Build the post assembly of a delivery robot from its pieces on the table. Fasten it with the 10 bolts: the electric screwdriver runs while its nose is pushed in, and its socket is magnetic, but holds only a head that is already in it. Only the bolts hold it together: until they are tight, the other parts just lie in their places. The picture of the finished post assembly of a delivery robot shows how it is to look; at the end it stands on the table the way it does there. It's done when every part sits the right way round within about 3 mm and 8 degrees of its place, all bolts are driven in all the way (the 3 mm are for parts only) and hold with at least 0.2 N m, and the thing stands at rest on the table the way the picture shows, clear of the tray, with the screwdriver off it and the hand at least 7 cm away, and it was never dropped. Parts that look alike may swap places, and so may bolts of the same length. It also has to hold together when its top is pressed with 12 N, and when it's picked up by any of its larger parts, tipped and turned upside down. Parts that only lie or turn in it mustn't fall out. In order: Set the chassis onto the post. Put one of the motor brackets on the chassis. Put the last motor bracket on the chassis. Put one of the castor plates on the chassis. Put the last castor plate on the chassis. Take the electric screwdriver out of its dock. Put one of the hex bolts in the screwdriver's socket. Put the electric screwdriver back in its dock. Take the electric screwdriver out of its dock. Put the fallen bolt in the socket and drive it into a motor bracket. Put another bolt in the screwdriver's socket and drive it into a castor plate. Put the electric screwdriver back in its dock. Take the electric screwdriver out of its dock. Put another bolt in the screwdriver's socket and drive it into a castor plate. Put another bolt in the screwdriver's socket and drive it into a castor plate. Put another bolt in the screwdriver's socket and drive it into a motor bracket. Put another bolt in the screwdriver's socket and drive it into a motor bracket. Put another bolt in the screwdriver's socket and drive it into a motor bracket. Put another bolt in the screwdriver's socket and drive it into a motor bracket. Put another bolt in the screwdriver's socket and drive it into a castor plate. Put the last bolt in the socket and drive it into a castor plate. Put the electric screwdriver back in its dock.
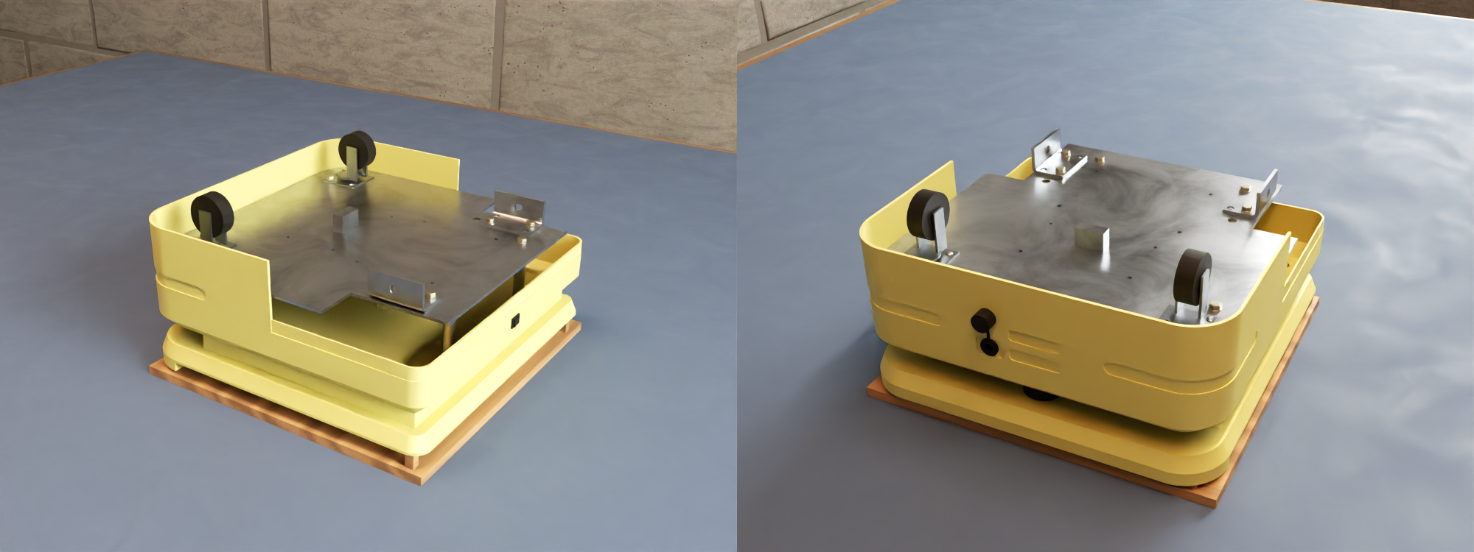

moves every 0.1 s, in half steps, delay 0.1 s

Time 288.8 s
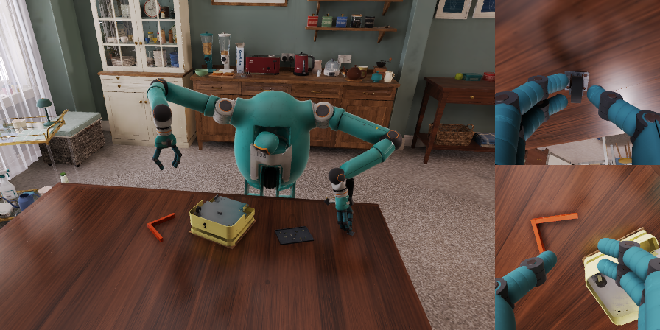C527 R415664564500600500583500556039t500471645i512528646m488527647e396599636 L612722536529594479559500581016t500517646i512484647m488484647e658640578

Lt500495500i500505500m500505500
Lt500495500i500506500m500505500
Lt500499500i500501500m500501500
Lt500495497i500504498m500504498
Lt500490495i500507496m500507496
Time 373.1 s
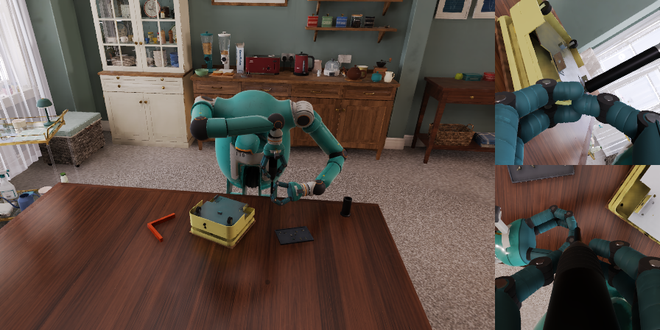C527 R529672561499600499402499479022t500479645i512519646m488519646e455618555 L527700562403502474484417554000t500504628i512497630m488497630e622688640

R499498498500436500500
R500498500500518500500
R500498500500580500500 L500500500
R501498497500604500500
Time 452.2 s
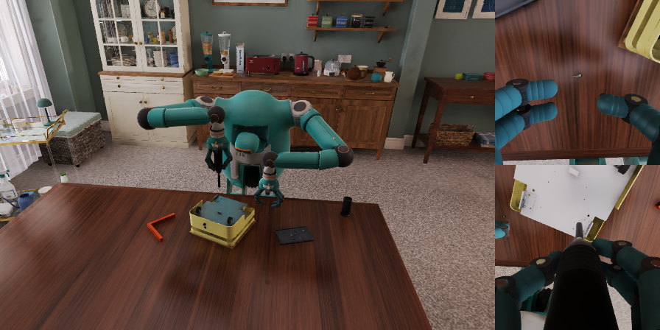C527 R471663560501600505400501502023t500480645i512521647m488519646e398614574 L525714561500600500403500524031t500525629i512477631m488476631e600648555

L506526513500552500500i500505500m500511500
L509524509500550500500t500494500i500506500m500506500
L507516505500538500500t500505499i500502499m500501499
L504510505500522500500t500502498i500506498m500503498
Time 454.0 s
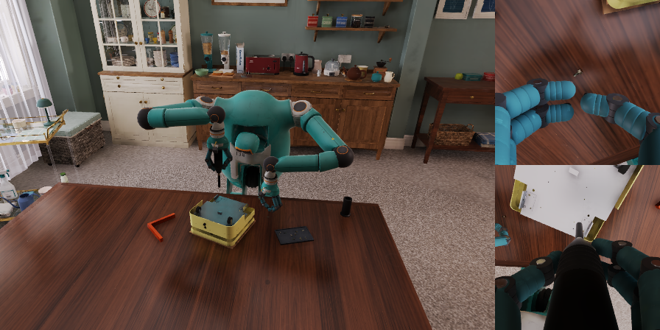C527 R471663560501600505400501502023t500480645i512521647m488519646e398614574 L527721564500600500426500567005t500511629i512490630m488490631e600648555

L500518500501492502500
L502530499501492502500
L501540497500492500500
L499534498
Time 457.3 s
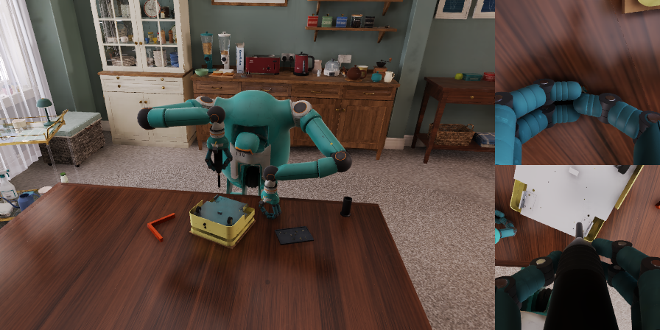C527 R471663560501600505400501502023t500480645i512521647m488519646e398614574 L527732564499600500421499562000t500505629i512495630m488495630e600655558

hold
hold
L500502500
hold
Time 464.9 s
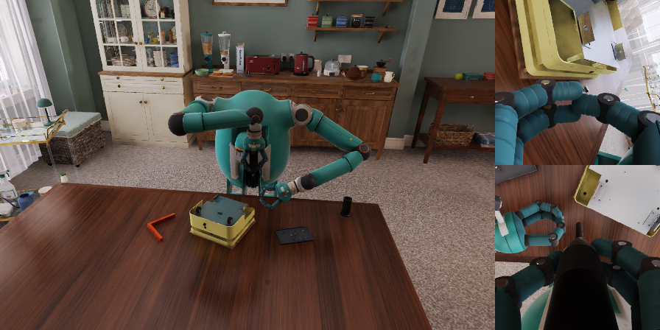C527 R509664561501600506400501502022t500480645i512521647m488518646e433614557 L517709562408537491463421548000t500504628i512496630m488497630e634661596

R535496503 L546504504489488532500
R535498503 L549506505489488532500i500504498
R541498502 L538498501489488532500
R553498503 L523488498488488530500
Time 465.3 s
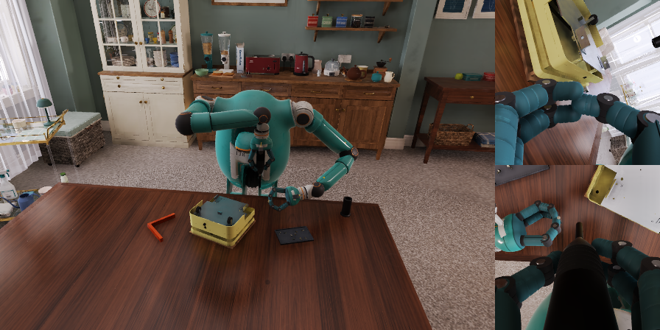C527 R517664562501600506400501502022t500480645i512521647m488518646e440614557 L526710563403514480478417551000t500504628i512497630m488497630e631679626

R553502503500498500500 L506486495492490520500
R546506502 L491492495
R529512499 L488496497
R513516500
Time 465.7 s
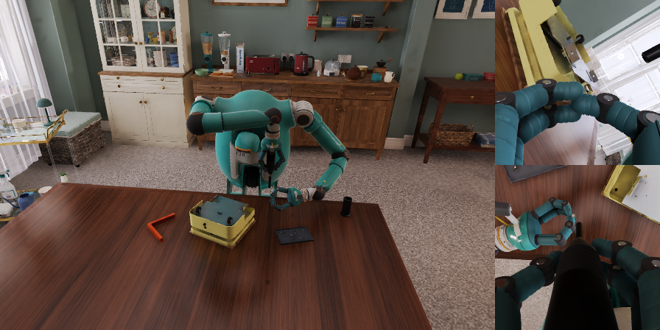C527 R527665562501600506400501501022t500480645i512521647m488518646e451613556 L527707562403501475485417554000t500504628i512497630m488497630e624686636

R504518500 L498500501
R500516500
R498514501
R500512500
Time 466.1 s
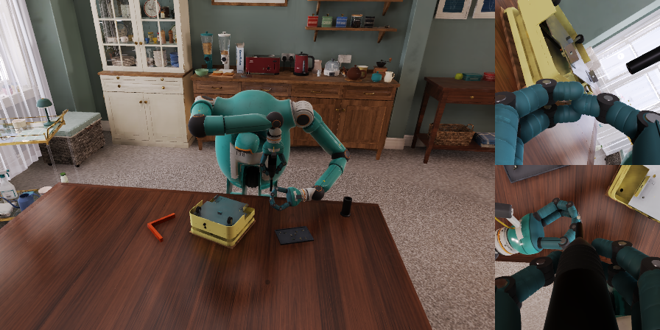C527 R528670562501600506400501501022t500480645i512521647m488518646e453616556 L527707562403501475485417554000t500504628i512497630m488497630e624686636

R500510500
R500506500
hold
hold
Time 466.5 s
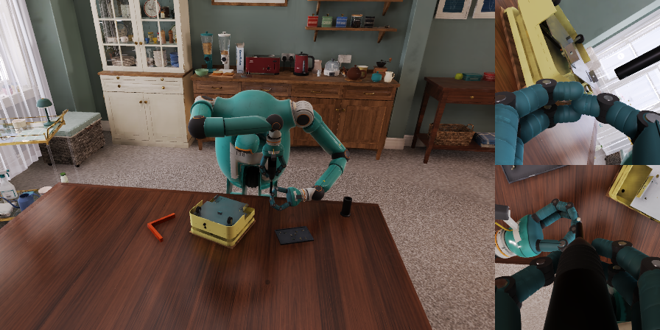C527 R528672562501600506400501501022t500480645i512521647m488518646e453617556 L527707562403501475485417554000t500504628i512497630m488497630e624686636

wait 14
Ri500474490
hold
hold
hold
L500498500
L499496498
L498490496
L498484496
L500484496
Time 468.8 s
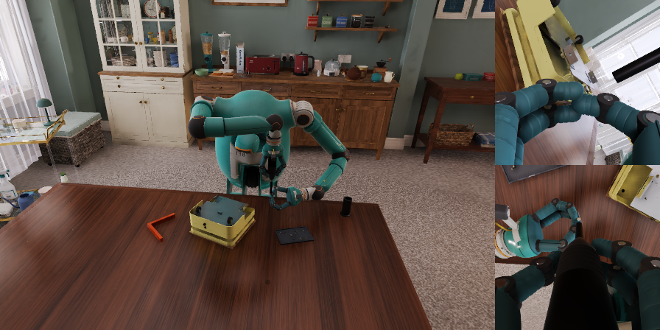C527 R528672562501600506400501501022t500480645i512521647m488518646e453617556 L527706561403501475485417554000t500504628i512497630m488497630e625685635

L500488496
L499492498
hold
hold
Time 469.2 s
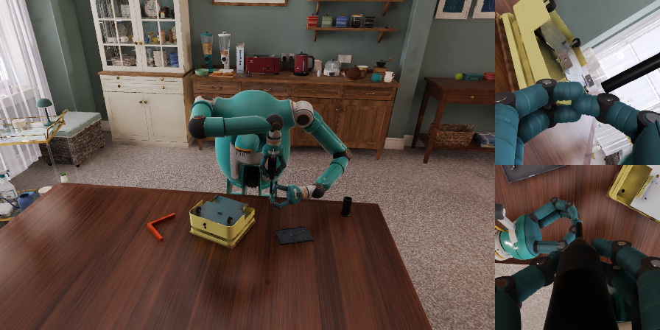C527 R528672562501600506400501501022t500480645i512521647m488518646e453617556 L526703561403501475485417554000t500504628i512497630m488497630e626684634

L500500500
Ri500474489
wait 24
L501498502
L500496504
L501492506
L500490509
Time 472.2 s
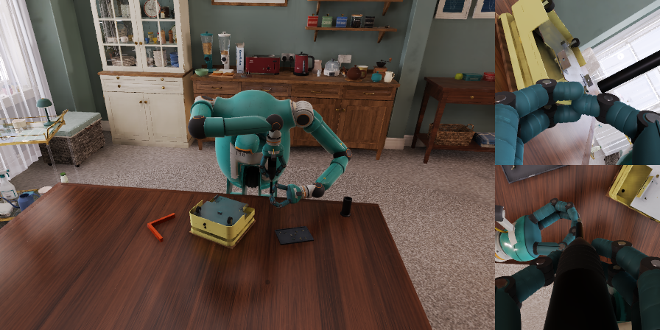C527 R528672562501600506400501501022t500480645i512521647m488518646e453617556 L526703561403501475485417554000t500504628i512497630m488497630e626684634

L501492506
L501494502
hold
hold
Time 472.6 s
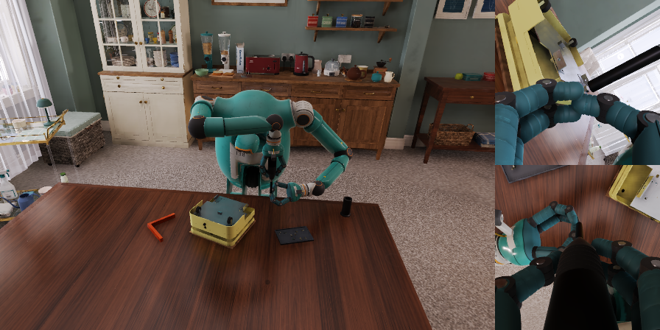C527 R528672562501600506400501501022t500480645i512521647m488518646e453617556 L527701562403501475485417554000t500504628i512497630m488497630e627683635

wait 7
L500498500
L500496500
L500494500
R500498500500472500500
R498498501500426500500
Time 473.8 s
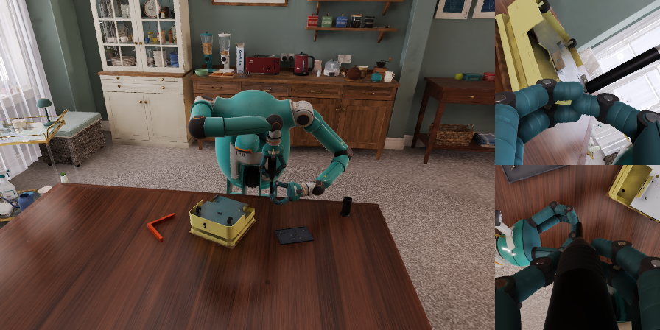C527 R528672562501600506400501501022t500480645i512521647m488518646e453617556 L527700562403501475485417554000t500504628i512497630m488497630e627683635

R498500501500400500500 L498498501
R498498501500398500500
R498498501500454500500
R501500502500536500500 L502500499
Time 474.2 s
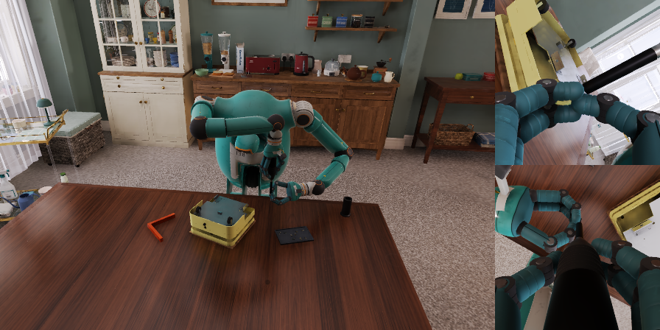C527 R528672562497600505420501440022t500480645i512521647m488518646e455618556 L526700562403501475485417554000t500504629i512497630m488497630e627683635

R503500501500588500500
R504500500500606500500 Li500503498
R502498499500610500500 L501498502
R502498499500610500500 Lt500497498
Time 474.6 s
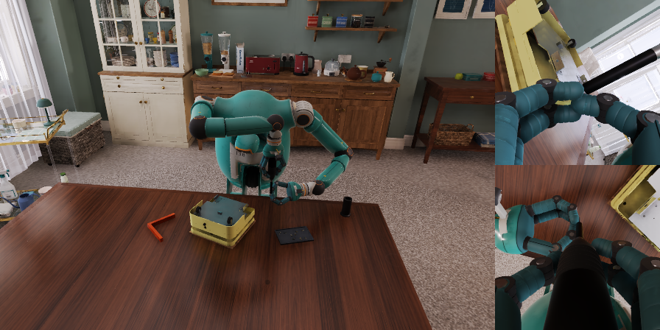C527 R528672562500600505401501486022t500480645i512521647m488518646e454617556 L527700562403501475485417554000t500503628i512497630m488497630e627683635

R501498497500608500500
R501498497500602500500
R501500497500548500500
R500500500500466500500
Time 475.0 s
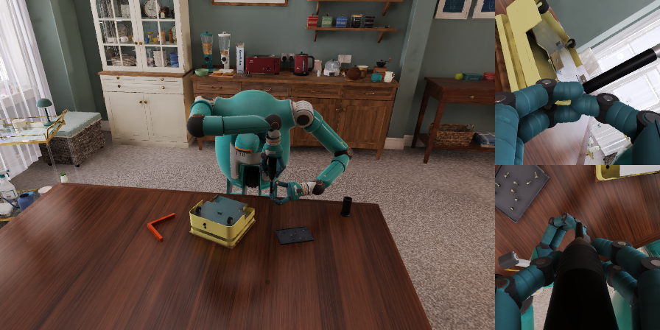C527 R529672562504600504421501562022t500480645i512521647m488518646e452615556 L527700562403501475485417554000t500503628i512497630m488497630e628683635

R499500503500412500500 L499500498t500492495i500507496m500508496
R500500504500394500500 Lt500492494
R499500503500390500500 Lt500498499i500502499m500502499
R499500503500390500500 L500498500t500500499i500501500m500501500
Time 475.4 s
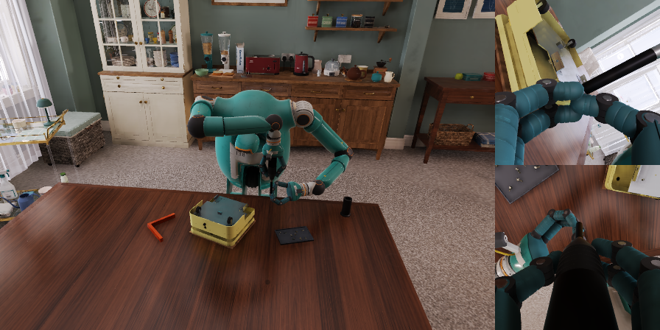C527 R528672562502600505401501517022t500480645i512521647m488518646e453617556 L527700562403501475485417554000t500503628i512497630m488498630e627683635

R498498501500392500500
R498498501500396500500 Lt500498499i500502499m500502499
R498500501500452500500 Lt500496498i500503498m500503498
R501500502502534499500
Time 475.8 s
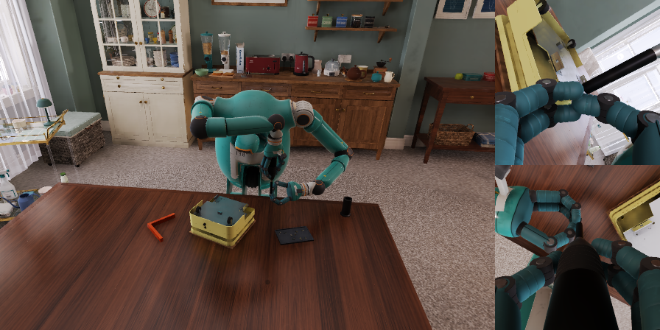C527 R528672562497600504420500440022t500480645i512521647m488518646e455617556 L527700562403501475485417554000t500504629i512497630m488497631e627683635

R503498501502588499500 Lt500498499i500502499
R502498499500606500500 Lt500492494i500508495m500508495
R502498499500580500500 L500498500
R500498500500536500500 Lt500499499i500502499m500501499
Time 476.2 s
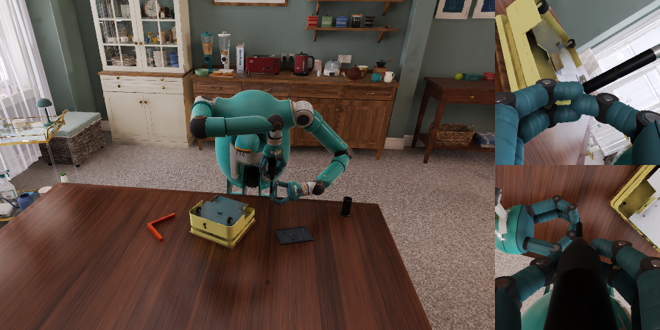C527 R528672562500600505401500485022t500480645i512521647m488518646e454617556 L527700562403501475485417554000t500503628i512497630m488497630e627683635

Lt500501500i500501500
R500500500 Lt500500499
Lt500498499i500502499m500503499
hold
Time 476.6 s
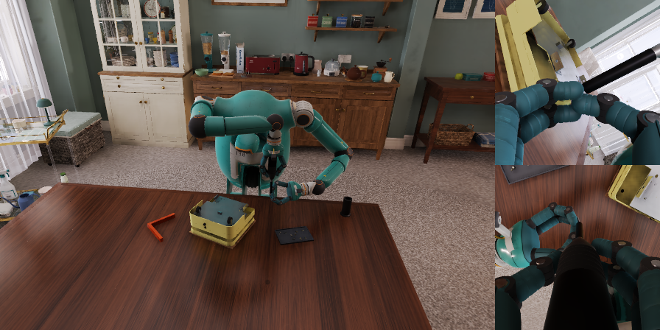C527 R528672562500600505400500501022t500480645i512521647m488518646e453616556 L527700562403501475485417554000t500504629i512497630m488497630e628683635

L498500501t500499500i500501500m500501500
L498502501t500501500i500500499m500499500
L498506501
L500510500m500501499
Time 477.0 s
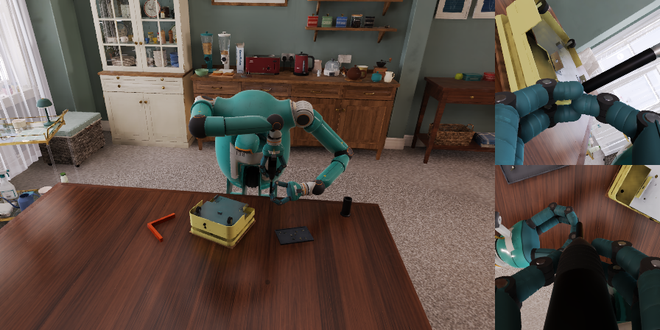C527 R528672562500600505400500501022t500480645i512521647m488518646e453616556 L527700562403501475485417554000t500504629i512497631m488496631e627683635

L500516500t500499499i500501499
R500496500 L498518501t500497499i500502499m500503499
Lt500498499m500502499
L500502500t500499500i500501500m500501499
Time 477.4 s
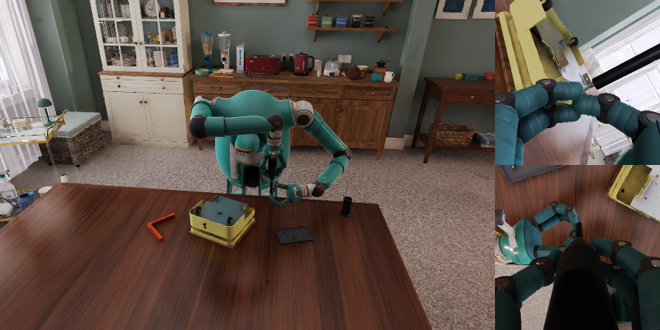C527 R528672562500600505400500501022t500480645i512521647m488518646e453617556 L526703562403501475485417554000t500504628i512497630m488497630e626684636

hold
hold
Lm500501500
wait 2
Lt500499500
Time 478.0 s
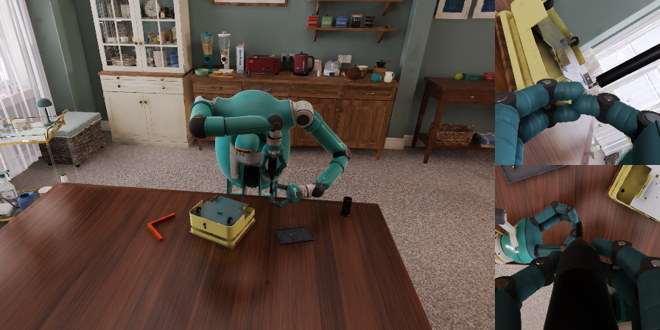C527 R528672562500600505400500501022t500480645i512521647m488518646e453617556 L526703562403501475485417554000t500504629i512497630m488496631e626684636

Lt500500499i500500501
Lt500500499i500499500
Lt500500499i500500499
Lt500499500i500500499m500501499
Li500501500
Lm500501499
hold
hold
Rm500476489
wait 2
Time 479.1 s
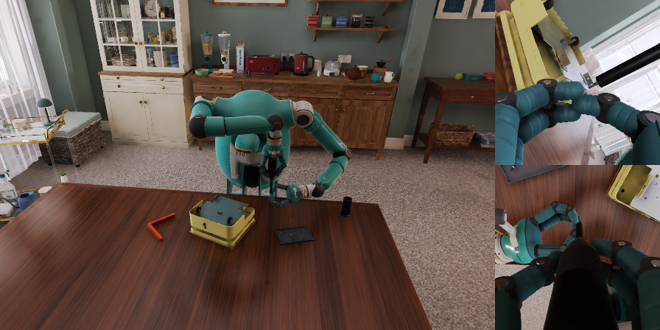C527 R528672562500600505400500501022t500480645i512521647m488518646e453617556 L526703562403501475485417554000t500504629i512497630m488496630e626684636

hold
hold
hold
hold
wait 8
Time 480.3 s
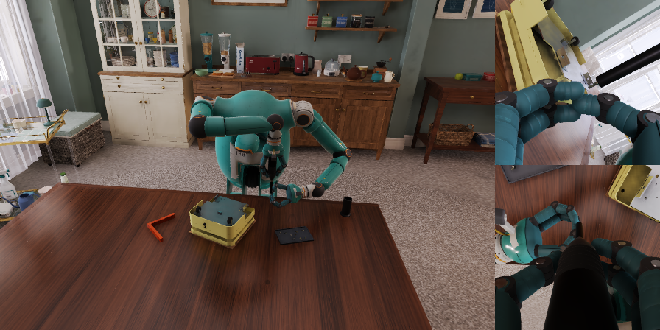C527 R528672562500600505400500501022t500480645i512521647m488518646e453617556 L526703562403501475485417554000t500504629i512497630m488496630e626684636

hold
hold
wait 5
R500496500 L505500502t500501500i500499500m500500499
R500492500 L515502504t500503500i500497500m500498500
